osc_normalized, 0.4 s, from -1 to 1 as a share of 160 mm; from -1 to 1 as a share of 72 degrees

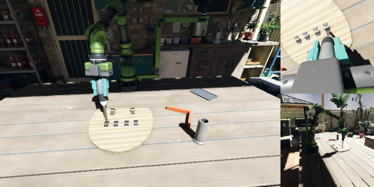R 415 -105 177, 16 -4 -99, -23 -97 1, 32. Camera 906 29 422, -88 5 -47, 7 100 -2

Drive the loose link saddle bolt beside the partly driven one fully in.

[-0.003, 0.000, -0.021, 0.004, -0.006, 0.000, 0.99]
